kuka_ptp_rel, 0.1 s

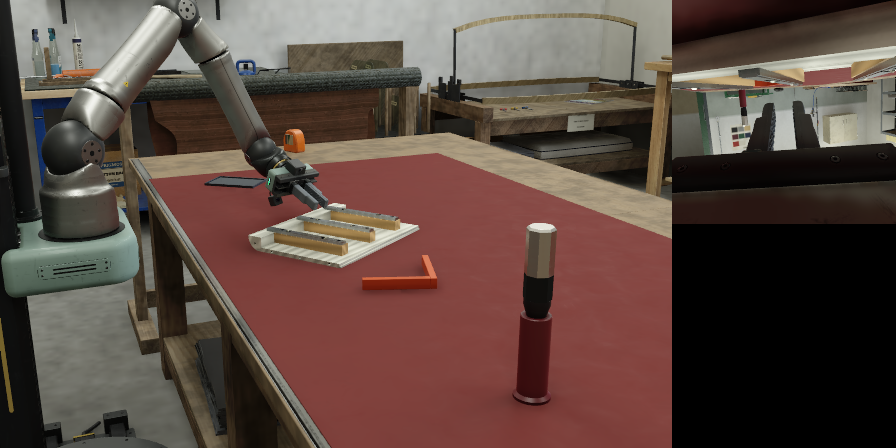R joints -35 44 -16 116 -73 61 -26, 530 -30 71, 31 -87 -37, 94 34 -2, 18. Torso joints 430. Base. Camera -25 -1586 496, 34 90 -28, 93 -36 -2

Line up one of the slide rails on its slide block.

PTP_REL {A1 1.88, A2 -1.74, A3 1.02, A4 -0.62, A5 1.37, A6 -2.51, A7 -3.35}
GRIP(28.1)
